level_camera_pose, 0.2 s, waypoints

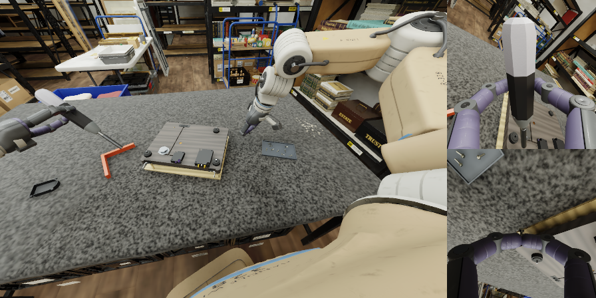R 95 376 458, -17 94 30, -72 9 -68, 0, tips 0 -7 129, 0 6 130. L -435 232 362, 28 12 95, 74 -66 -13, 25, tips 0 21 145, 0 -21 146. Base. Head -29 46. Camera 1254, 0 72 70, 100 0 0
R524594365483594530428509432000t500500500i500500500 L391558341528512595574434487025t500500500i500500500 B500500500 E500500

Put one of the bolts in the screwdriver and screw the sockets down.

R510591362477591535479530407000t500501499i500498498 L408560349548505588562427471011t500471485i500544474
